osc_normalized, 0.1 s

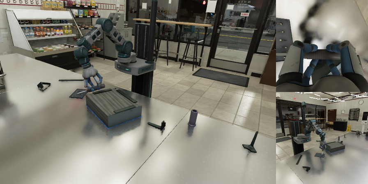R 571 165 834, -23 25 -94, 10 97 23, 43, tips 0 -31 155, 31 0 155, 0 31 155, -31 0 155. Base. Camera 1299 1162 1358, -70 -58 -41, -65 76 5

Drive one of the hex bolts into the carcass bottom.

[0.014, -0.009, -0.013, 0.000, 0.001, -0.008, 0.65, 0.000, 0.000, 0.000, 0.000, 0.000, 0.000, 0.000, 0.000, 0.000, 0.000, 0.000, 0.000, 0.000, 0.000, 0.000]
